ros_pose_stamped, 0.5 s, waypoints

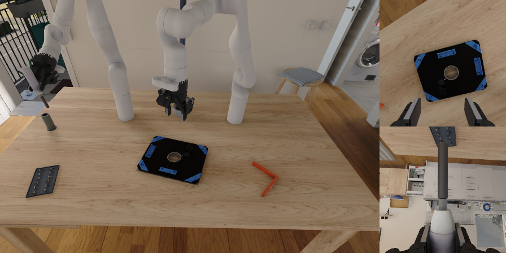R 315 -583 340, 93 4 -37, -6 100 -3, 29. L 447 -7 322, 0 0 -100, -49 -87 0, 58. Camera 1072 28 783, -77 2 -64, 0 100 4
right_pose: {position: {x: 0.3152, y: -0.5827, z: 0.3400}, orientation: {x: -0.031, y: 0.827, z: 0.004, w: 0.562}}
right_gripper: {position: 0.0293}
left_pose: {position: {x: 0.4474, y: -0.0073, z: 0.3219}, orientation: {x: -0.967, y: 0.256, z: -0.001, w: 0.001}}
left_gripper: {position: 0.0578}

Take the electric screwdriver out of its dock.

right_pose: {position: {x: 0.4174, y: -0.4221, z: 0.3185}, orientation: {x: -0.240, y: 0.813, z: 0.143, w: 0.511}}
right_gripper: {position: 0.0000}
left_pose: {position: {x: 0.4488, y: -0.0100, z: 0.3040}, orientation: {x: -0.966, y: 0.260, z: 0.000, w: 0.001}}
left_gripper: {position: 0.0584}
